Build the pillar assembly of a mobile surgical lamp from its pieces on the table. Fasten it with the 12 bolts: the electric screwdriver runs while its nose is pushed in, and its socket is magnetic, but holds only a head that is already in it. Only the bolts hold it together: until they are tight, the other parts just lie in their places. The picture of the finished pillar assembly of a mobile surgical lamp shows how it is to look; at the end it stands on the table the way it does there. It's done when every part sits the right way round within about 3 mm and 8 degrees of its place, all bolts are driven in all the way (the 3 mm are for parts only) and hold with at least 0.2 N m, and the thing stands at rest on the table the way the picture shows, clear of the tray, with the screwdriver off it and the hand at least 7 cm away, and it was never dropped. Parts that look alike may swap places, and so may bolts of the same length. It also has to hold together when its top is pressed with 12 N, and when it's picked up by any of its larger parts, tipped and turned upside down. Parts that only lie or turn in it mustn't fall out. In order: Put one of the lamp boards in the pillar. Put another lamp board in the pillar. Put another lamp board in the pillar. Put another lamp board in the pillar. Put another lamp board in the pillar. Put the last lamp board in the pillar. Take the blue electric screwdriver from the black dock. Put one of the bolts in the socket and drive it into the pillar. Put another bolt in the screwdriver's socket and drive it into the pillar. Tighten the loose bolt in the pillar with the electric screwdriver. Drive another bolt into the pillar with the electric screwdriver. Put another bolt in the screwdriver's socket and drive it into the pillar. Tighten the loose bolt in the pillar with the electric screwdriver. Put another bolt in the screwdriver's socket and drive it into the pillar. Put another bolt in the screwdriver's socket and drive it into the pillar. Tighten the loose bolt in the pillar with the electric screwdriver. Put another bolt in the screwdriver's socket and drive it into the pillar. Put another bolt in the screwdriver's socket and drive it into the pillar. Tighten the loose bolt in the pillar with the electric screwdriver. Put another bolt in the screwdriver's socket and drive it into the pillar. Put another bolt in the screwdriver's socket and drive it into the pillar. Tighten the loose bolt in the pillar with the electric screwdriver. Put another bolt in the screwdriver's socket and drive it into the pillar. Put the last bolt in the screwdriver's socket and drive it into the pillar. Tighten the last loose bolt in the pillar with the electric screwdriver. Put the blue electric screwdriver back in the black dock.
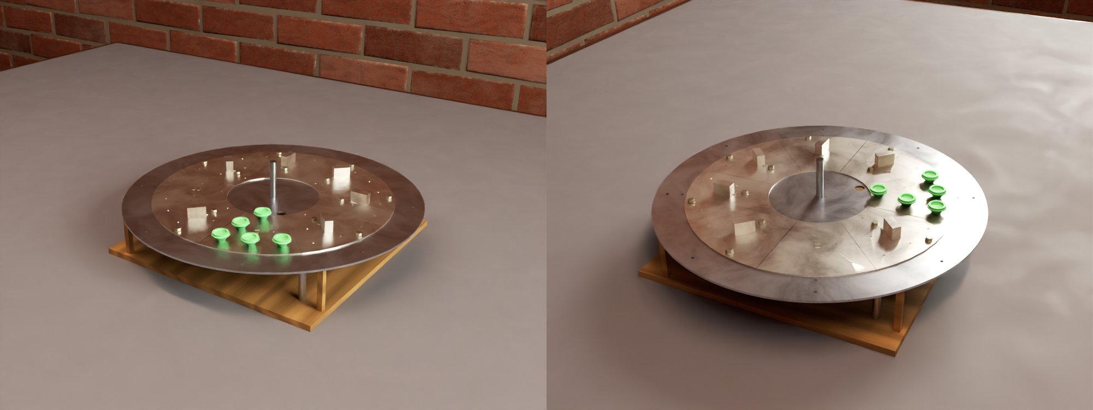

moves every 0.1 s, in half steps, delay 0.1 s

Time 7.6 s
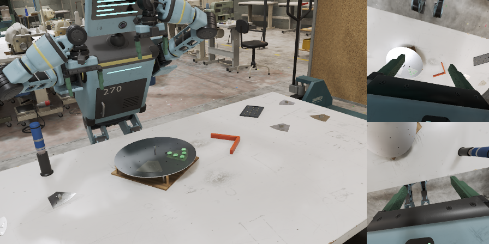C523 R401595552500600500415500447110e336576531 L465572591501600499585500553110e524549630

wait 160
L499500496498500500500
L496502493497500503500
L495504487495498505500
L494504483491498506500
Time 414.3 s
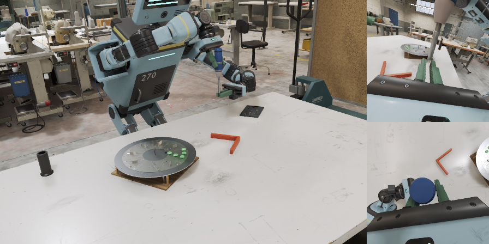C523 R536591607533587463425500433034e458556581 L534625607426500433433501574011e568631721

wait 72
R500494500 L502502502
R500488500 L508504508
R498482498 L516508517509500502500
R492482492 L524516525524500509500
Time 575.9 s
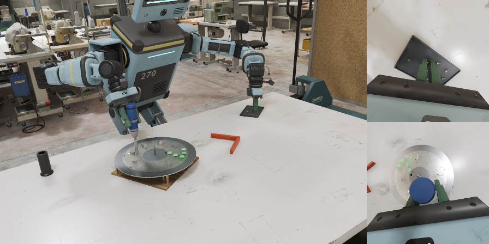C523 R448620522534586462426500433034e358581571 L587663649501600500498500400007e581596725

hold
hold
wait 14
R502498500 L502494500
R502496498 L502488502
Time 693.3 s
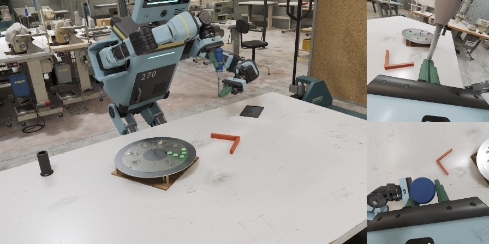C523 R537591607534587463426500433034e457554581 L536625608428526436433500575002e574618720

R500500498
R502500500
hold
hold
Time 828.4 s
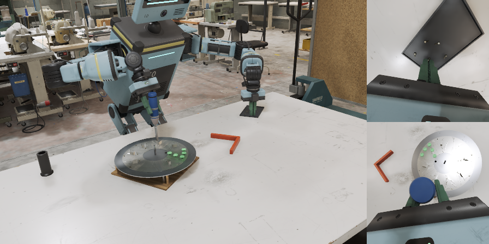C523 R466619550534586463426500433034e371579564 L580663635500600500600500510003e580596711

hold
R500496500
hold
L500500502
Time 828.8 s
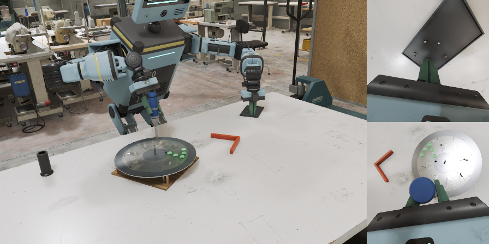C523 R466619550534587463426500433034e371579564 L580663635500600500600500510003e580596711

hold
R500494502 L499500504
R498494502
R496492501 L499500504
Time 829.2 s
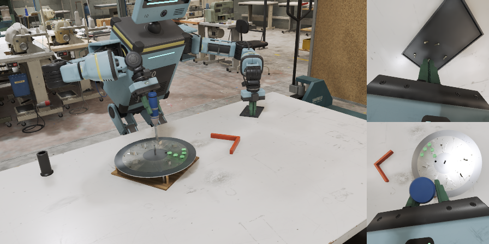C523 R466619550534587463426500433034e371579564 L580663635500600500600500510003e580596712

R498494500
L498500502
R502498500
hold
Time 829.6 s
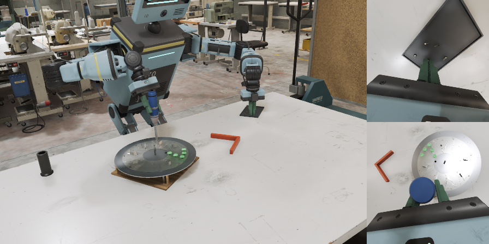C523 R465618550534586463426500433034e370579564 L580663636500600500600500510003e580595712

hold
R500498502 L500500500500500500495
hold
hold
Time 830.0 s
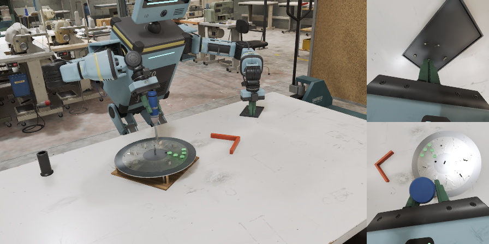C523 R466618550534586463426500433034e371579564 L580663636500600500600500510002e580596712

hold
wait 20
R500488500 L500492502
R500476502 L500480500498498500500
R500454502 L495464495497492503500
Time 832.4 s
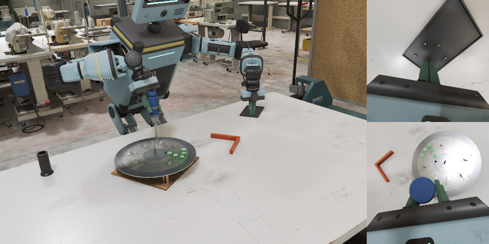C523 R466618550534586463426500433034e371579564 L580663636500600500600500510002e580595712

R503438503 L486454491494482510500
R518430515 L469456482488464519500
R537434531e550464485 L455466471484446528500e501498514
R561448544 L447478465483436536500
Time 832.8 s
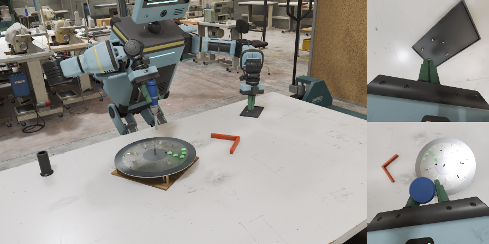C523 R467606551534586463426500433034e374575563 L576654633494600494597508525002e581593714

R577462553 L447482463485434542500
R583470560 L447484465489436545500
R582468564e601460494 L447478465492438547500
R576470565 L447476465495440550500e499516513
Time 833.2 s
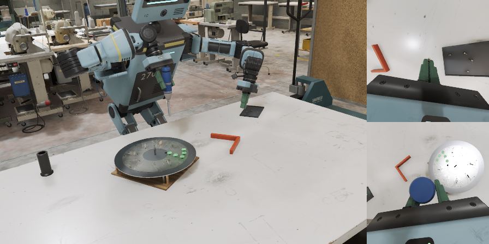C523 R483597562533587463426500433034e393567559 L565649626472593475567538564002e581596717

R576468565 L448474466499442553500
R577468563 L450466466502444557500
R577472561 L450470468505448560500
R577468561 L454462469508452564500
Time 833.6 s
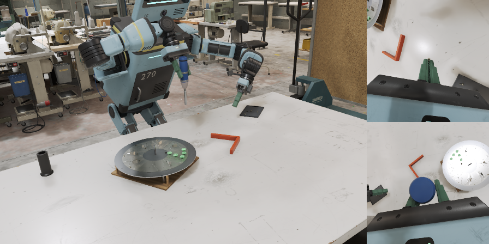C523 R499591576533587463425500433034e415559560 L553644618453577458515555582002e580600719

R574470559 L456460475510456565500
R574470557 L458458476515460566500
R572472556 L462456478517464568500e495518505
R564482549 L465456479517470568500
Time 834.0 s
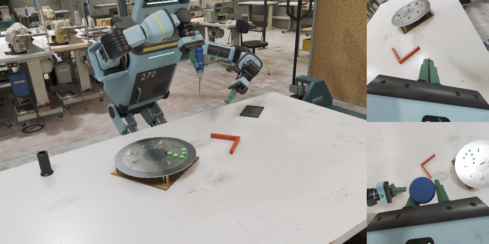C523 R516584589533587463426500433034e435553568 L543635612437554444461541583002e579605720

R558494542 L468458483516476564500
R551504536 L477468487513484548500
R546510533 L486478493509490533500
R539514528 L493490497503496516500
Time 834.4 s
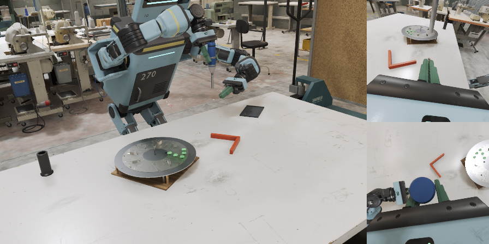C523 R529583599533587463426500433034e449550576 L537626608429530437435506576002e577609720

R535516527
R523512520 L500500500500500500500
R513506512
R505502505
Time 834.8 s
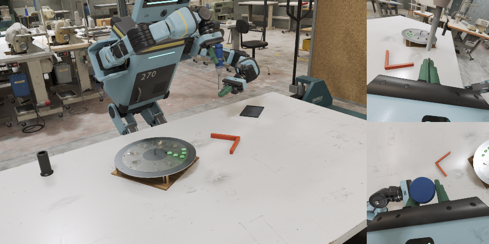C523 R537586604533587463426500433034e456551581 L536625608428526436433500575002e577611720

hold
hold
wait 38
R499502504
R500506508
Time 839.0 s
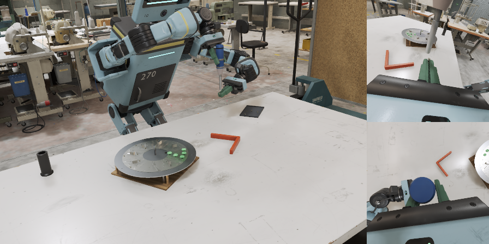C523 R538587605534587463426500433034e457552582 L536625608428526436433500575002e577610720

R500510508
R497512505
R498510502
R500508502 L498498500
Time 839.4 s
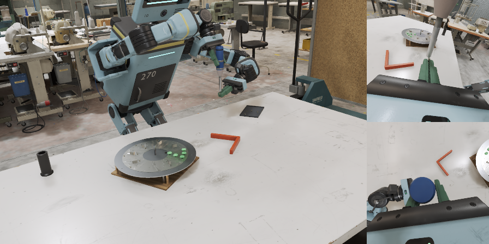C523 R537589606534587463426500433034e457553582 L536625608428526436433500575002e577610720

hold
R500500502
hold
hold
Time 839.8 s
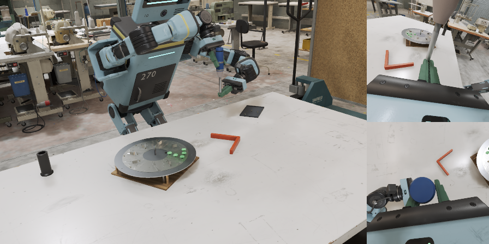C523 R538590607534587463426500433034e457553582 L536625608428526436433500575002e577610720

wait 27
R497500503
R493502504
R492502502
R496500499
R500500498
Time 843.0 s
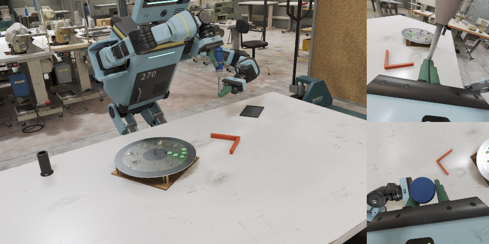C523 R537590607534586463426500433034e457553581 L536625608428527436434500575002e577610720

R502498498
R502498500
hold
R500498502
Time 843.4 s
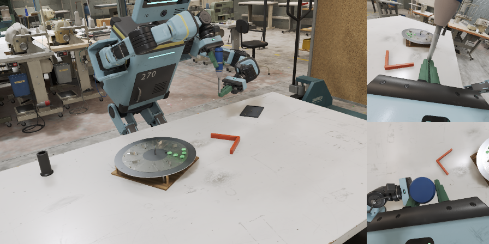C523 R537591607534587463426500433034e457553581 L536625608428526436433500575002e577610720

R501498504 L500500500
R499498504
hold
R498498500
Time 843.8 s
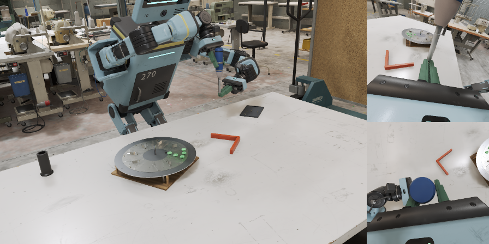C523 R537591607534586462426500433034e457553582 L536625608428526436434500575002e577610720

R498498498
hold
R502496500
hold
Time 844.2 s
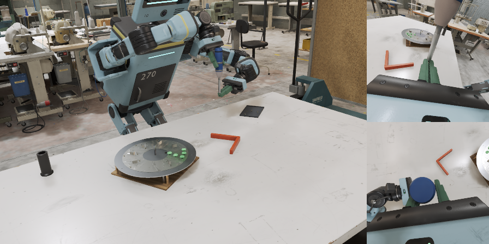C523 R537591607534586463426500433034e457553581 L536625608428526436434500575002e577610720

hold
hold
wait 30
L500502500500500500514
L500502500500500500509
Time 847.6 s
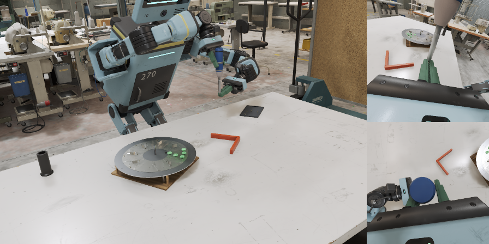C523 R537590607533587463426500433034e457553582 L536625608428526436433500575002e577610720

hold
hold
hold
hold
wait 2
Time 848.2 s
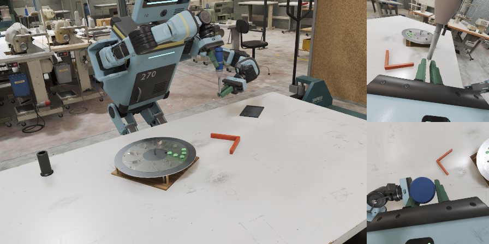C523 R537590607534587463426500433034e457553581 L536625608428526436433500575011e577611720

hold
hold
hold
hold
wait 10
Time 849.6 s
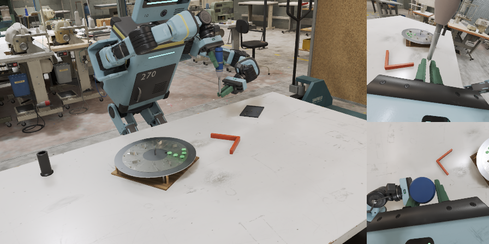C523 R537590607534587463426500433034e457553581 L536625608428526436433500575011e577611720

hold
hold
hold
hold
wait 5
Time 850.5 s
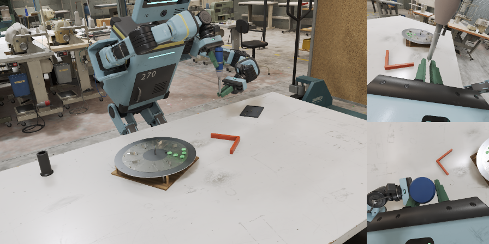C523 R537590607534587463426500433034e457553581 L536625608428526436433500575011e577611720

hold
hold
hold
hold
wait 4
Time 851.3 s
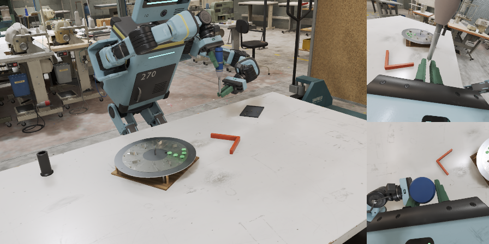C523 R537590607534587463426500433034e457553581 L536625608428526436433500575011e577611720

hold
hold
hold
hold
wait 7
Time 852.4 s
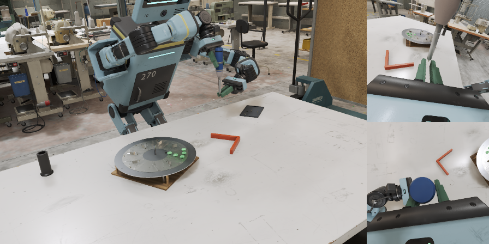C523 R537590607534587463426500433034e457553581 L536625608428526436433500575011e577611720

hold
hold
hold
hold
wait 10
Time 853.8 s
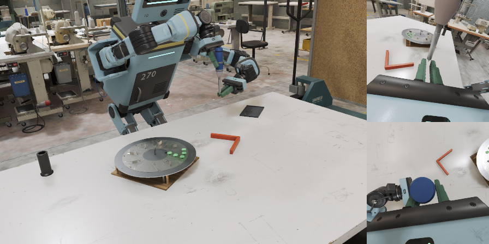C523 R537590607534587463426500433034e457553581 L536625608428526436433500575011e577611720

hold
hold
hold
hold
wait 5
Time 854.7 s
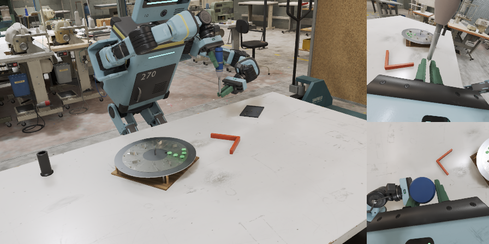C523 R537590607534587463426500433034e457553581 L536625608428526436433500575011e577611720

hold
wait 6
R498494500 L503502503
R498488500 L508504510
R495482497 L518514517507500492500
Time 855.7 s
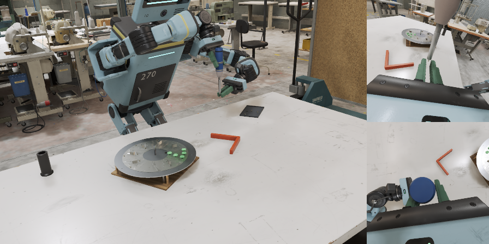C523 R537590607534587463426500433034e457553581 L536625608428526436433500575011e577611721

R488484490 L528528525516500480500
R472492473 L533540530530500467500
R453502455 L534554533543500454500e519424494
R440508440 L541556538549502442500
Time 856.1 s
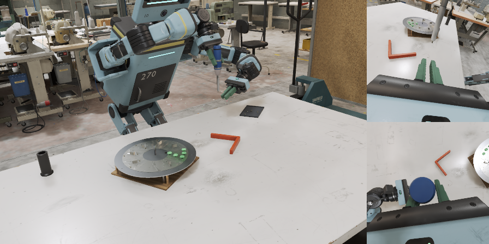C523 R534588604534586463426500433034e454552579 L541631613433543440434500575011e579605723

R432512433 L549552547548502438500
R430514431e417514451 L557546555545506435500
R430516431 L567538563543510435500
R429516430 L575532572543514435500
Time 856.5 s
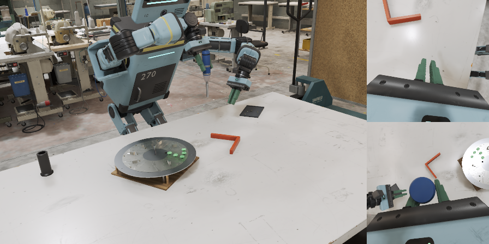C523 R520590590534586463426500433034e438555568 L552642623462585464436504577011e582589719

R427514428 L578528577545516435500
R427512428 L576522574544518439500e499464478
R429512430e408520481 L566516569542516448500
R432514431 L552518558536514457500
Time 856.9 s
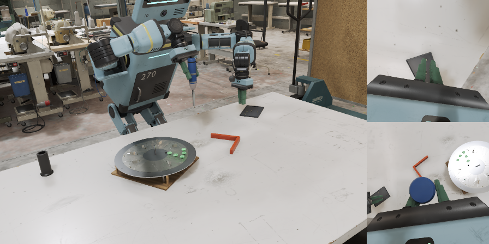C523 R504594574534586463426501433034e418561560 L569648639505600495447507585011e582581716

R434510433 L535526539526510470500
R434516433 L520540526517506484500
R436512430 L508540510507504492500
R434512431 L501534504
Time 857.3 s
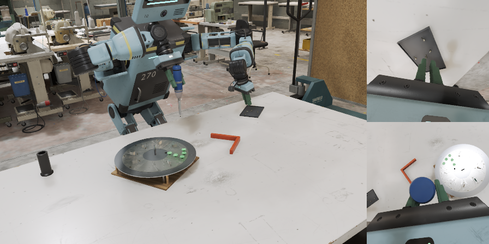C523 R489597559534586463426500433034e398566558 L578654648529595513455501589011e581579712

R432512431e421518513 L498522500
R434518435 L498512500
R444522443
R458530460
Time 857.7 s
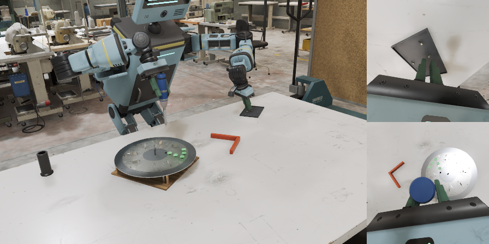C523 R475601544534586463426500433034e381572561 L578660648530594514455501590011e581582711

R473542477
R487546488 L500502500
R497542497
R500534502
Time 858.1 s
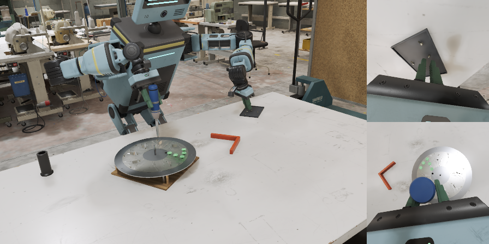C523 R468610537534586463426500433034e374576563 L578660648530594514455501590011e581582711

R498520502
R498508500
R500502502
hold
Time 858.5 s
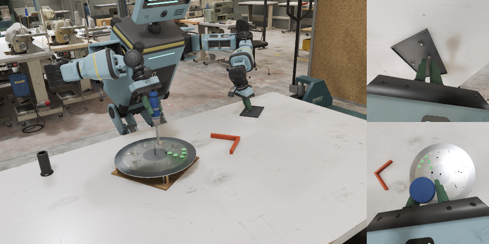C523 R468615537534586463426500433034e373578563 L578660648530595514455501590011e581582711

hold
hold
hold
hold
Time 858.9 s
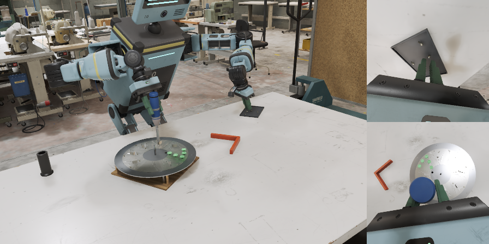C523 R468615538534586463426500433034e373578563 L578660648530595514455501590011e581582711

hold
hold
hold
hold
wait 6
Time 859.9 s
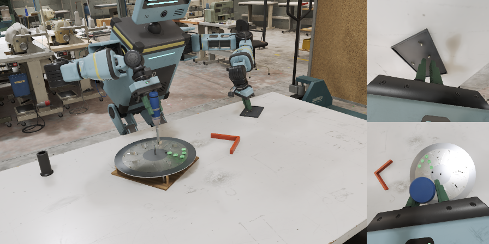C523 R468615538534586463426500433034e373578563 L578660648530595514456501590011e581582711

hold
hold
hold
hold
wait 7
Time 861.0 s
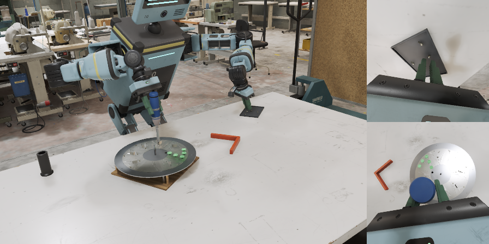C523 R468615538534586463426500433034e373578563 L578660648530595514455501590011e581582711

hold
hold
hold
hold
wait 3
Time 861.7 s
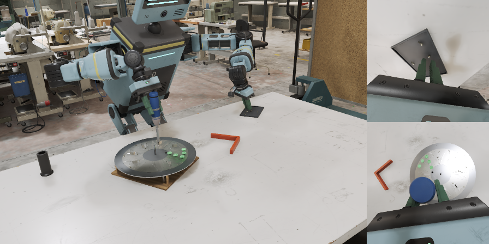C523 R468615538534586463426500433034e373578563 L578660648530595514455501590011e581582711

hold
hold
hold
hold
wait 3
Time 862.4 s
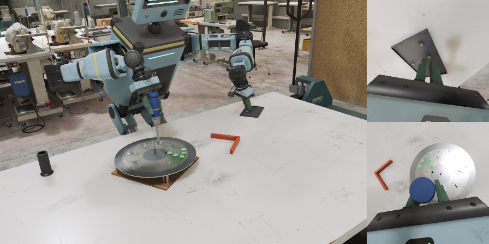C523 R468615538534586463426500433034e373578563 L578660648530595514455501590011e581582711

hold
hold
hold
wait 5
R500502500 L495500497500502500500
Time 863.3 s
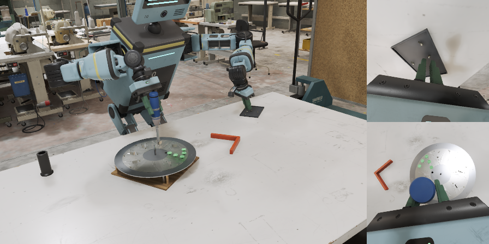C523 R468615538534586463426500433034e373578563 L578660648530595514455501590011e581582711

R500506500 L491502496500506500500
R500510500 L493506495
R500508500 L498510498500502500500
R498506500 L500510500
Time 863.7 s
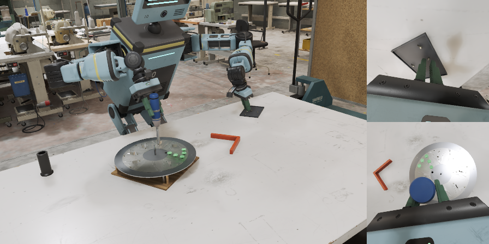C523 R468617538534586463426500433034e373579563 L576661647530595513458501591011e581583710

R498504500 L500508500
hold
hold
R500498500
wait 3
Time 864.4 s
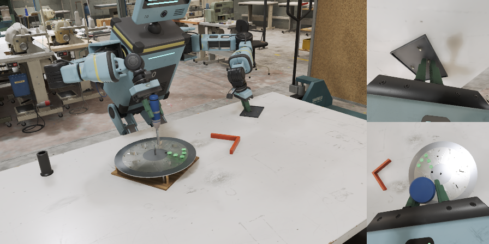C523 R468618537534586463426500433034e373579563 L576662647530595513458501591011e581584710

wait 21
R500500502 L500502500
R500502502 L500504500
R500504500
R502504500
hold
